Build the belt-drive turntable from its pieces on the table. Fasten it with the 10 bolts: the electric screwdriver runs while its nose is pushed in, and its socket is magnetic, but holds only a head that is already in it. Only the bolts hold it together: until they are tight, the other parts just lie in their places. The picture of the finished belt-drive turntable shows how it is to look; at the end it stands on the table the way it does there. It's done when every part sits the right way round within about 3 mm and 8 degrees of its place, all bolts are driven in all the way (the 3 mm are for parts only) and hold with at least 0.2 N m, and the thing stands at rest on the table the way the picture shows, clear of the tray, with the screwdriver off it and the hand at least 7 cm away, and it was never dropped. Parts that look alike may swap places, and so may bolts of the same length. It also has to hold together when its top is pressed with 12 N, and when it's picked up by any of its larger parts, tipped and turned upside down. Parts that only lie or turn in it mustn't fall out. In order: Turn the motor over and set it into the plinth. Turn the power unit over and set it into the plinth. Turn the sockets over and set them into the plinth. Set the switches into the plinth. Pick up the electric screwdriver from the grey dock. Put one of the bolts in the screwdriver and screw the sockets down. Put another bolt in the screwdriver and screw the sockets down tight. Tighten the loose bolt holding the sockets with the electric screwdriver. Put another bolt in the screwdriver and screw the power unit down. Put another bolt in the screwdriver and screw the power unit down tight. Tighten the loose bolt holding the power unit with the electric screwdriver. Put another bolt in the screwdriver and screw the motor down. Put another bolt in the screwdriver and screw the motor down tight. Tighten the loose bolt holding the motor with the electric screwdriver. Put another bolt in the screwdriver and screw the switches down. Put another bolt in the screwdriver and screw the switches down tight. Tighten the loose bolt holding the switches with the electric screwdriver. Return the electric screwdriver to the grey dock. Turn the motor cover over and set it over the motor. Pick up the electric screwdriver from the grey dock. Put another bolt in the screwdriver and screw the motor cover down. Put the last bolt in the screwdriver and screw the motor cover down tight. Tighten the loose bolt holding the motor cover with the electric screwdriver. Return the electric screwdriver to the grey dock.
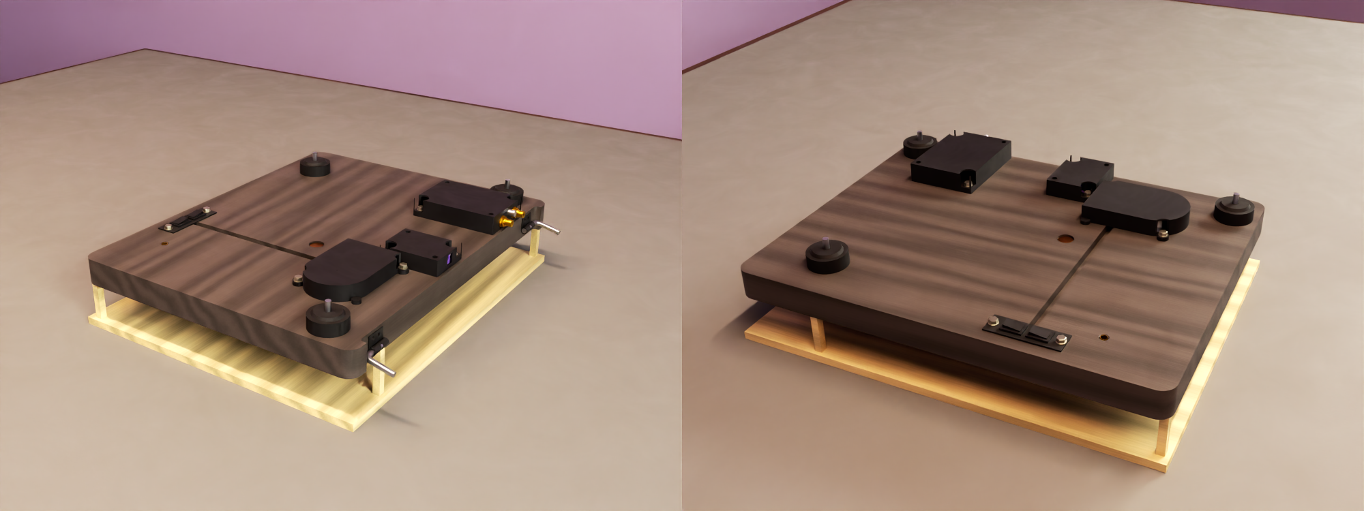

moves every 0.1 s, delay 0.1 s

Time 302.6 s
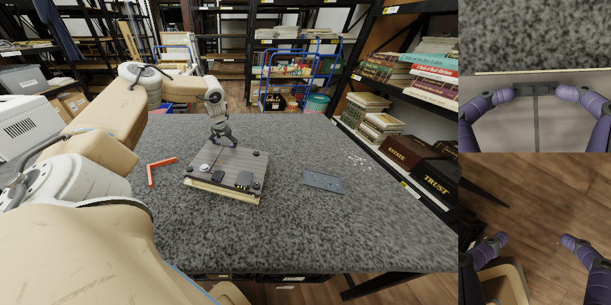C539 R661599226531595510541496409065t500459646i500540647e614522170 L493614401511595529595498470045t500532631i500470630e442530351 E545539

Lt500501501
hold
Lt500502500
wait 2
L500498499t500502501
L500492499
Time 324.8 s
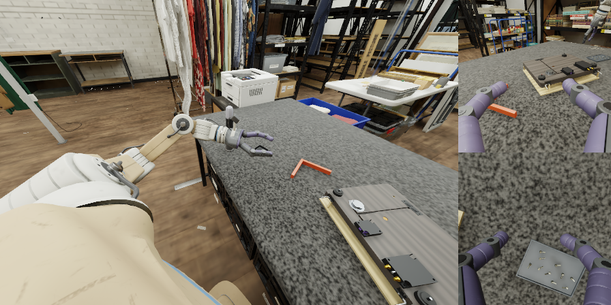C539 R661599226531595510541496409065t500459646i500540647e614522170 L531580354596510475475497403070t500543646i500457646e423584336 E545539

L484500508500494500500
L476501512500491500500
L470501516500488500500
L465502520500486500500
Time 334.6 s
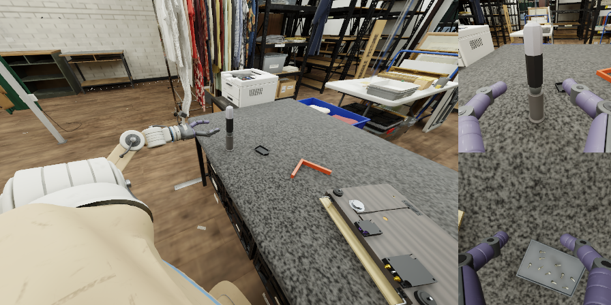C539 R662599226531595510541496409065t500459646i500540647e614522170 L479586401581511557558498418070t500543646i500457646e402592311 E545539

L507500501501493500500
L515500502501488500500t500495500i500505500
L523500504500482500500t500497500i500505500
L527500505500479499500t500488498i500518497
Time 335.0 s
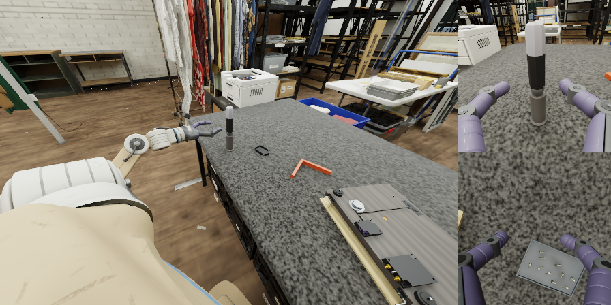C539 R662599226531594510541496409065t500459646i500540647e614522170 L482587402575510565565498424061t500539646i500461646e405596309 E545539

L524500507500482499500t500480495i500528493
L519501509500487500500t500502500i500497501
L515501511500493500500
L512500512500497500500
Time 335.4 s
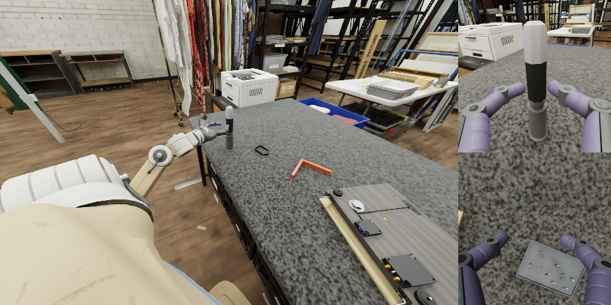C539 R662599226531595510541496409065t500459646i500540647e614522170 L492588406556510582582498443028t500525644i500480643e421606308 E545539

L509500513
L508501513
L506500510
L503499506
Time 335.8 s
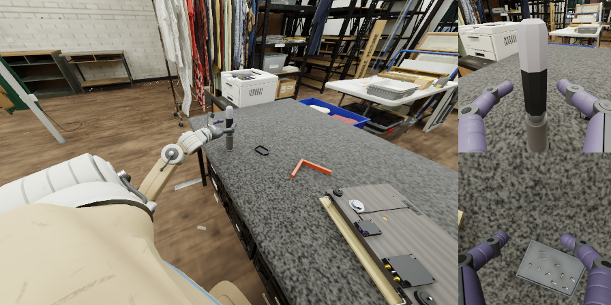C539 R661599226531594510541496409065t500459646i500540647e614522170 L497589412554511583584497446055t500536646i500465647e428606312 E545539

L501498503
hold
hold
L499499499
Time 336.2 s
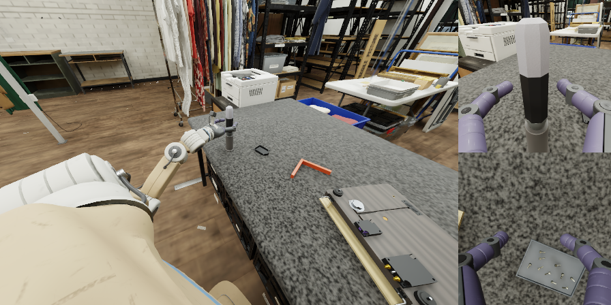C539 R661599226531595510541496409065t500459646i500540647e614522170 L498589414554511583584498446055t500536646i500465647e429606314 E545539

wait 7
Lt500495500i500505500
hold
Lt500495500i500505500
Lt500495500i500506500
Lt500495500i500506500
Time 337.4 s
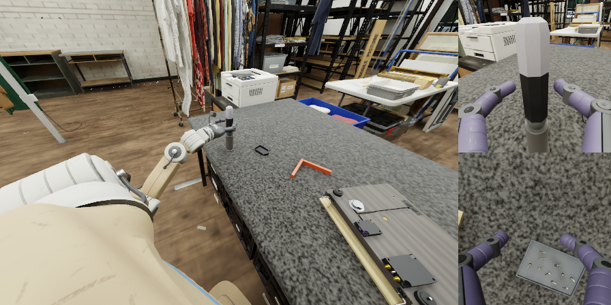C539 R661599226531595510541496409065t500459646i500540647e614522170 L498589414554511583584498446046t500531646i500469647e429606314 E545539

Lt500495500i500506500
Lt500495500i500506500
Lt500496500i500506500
Lt500496500i500506500
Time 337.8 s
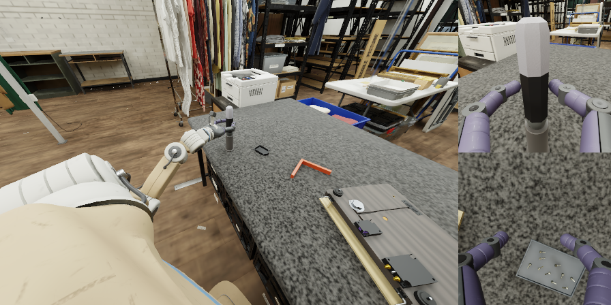C539 R661599226531595510541496409065t500459646i500540647e614522170 L498589414554511583584498446033t500525646i500476647e429606314 E545539

Lt500495499i500508498
Lt500483494i500525489
Lt500472487i500539478
Lt500469484i500543473
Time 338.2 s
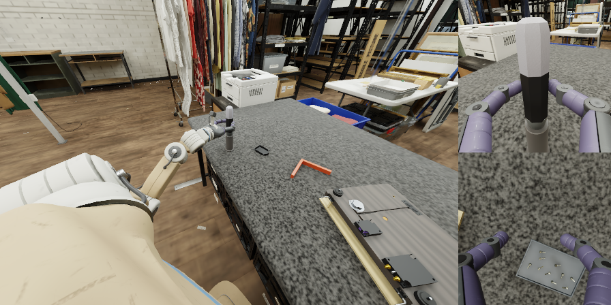C539 R661599226531595510541496409065t500459646i500540647e614522170 L498589414554511583584498446028t500523646i500478647e429606314 E545539

Li500543474
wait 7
Li500544474
hold
L499495499
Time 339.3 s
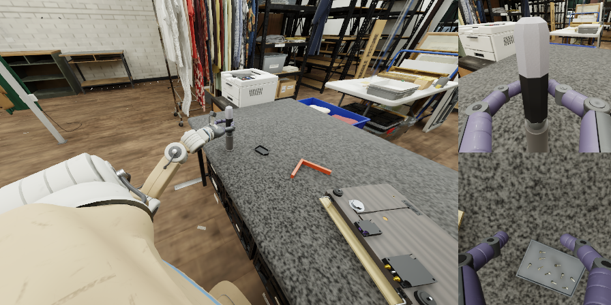C539 R661599226531595510541496409065t500459646i500540647e614522170 L498589414554511583584497446025t500521645i500479646e429606314 E545539

L499491499
L499485499
L499479499501500500500
L499472499
